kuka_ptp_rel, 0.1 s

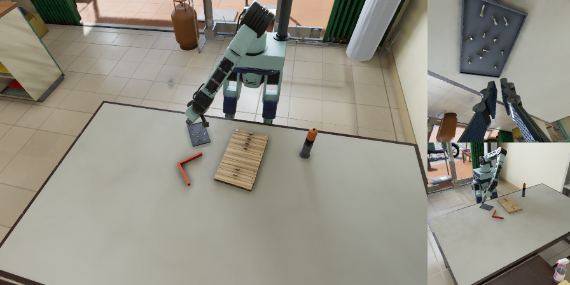R joints -11 59 -36 106 4 31 105, 406 -261 70, -26 -43 -87, 86 -51 0, 11. Torso joints 408. Base. Camera 1201 130 1025, -57 -20 -80, -23 97 -8

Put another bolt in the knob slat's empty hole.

PTP_REL {A1 -0.58, A2 0.52, A3 -0.36, A4 -0.29, A5 -0.04, A6 0.30, A7 0.50}
